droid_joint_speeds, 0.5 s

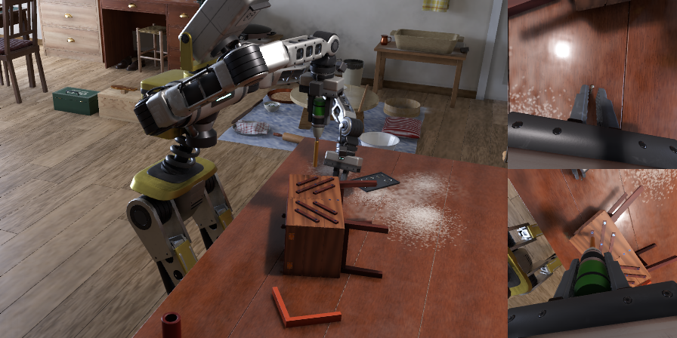R joints 123 -2 -96 79 -56 90 -11, 370 88 336, 0 0 -100, 100 0 0, 37. L joints 86 71 -115 109 -80 52 -62, 369 273 35, -1 -36 -93, -100 1 0, 14. Torso joints 382. Base. Camera 987 -1352 885, -45 79 -41, 86 50 2

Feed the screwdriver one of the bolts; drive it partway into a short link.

[0.00, 0.00, 0.00, 0.00, 0.00, 0.00, 0.00, 1.00, 0.20, -0.28, -0.14, 0.19, -0.60, 0.42, 0.76, 0.88, -0.001, 0.000, 0.000, 0.000]
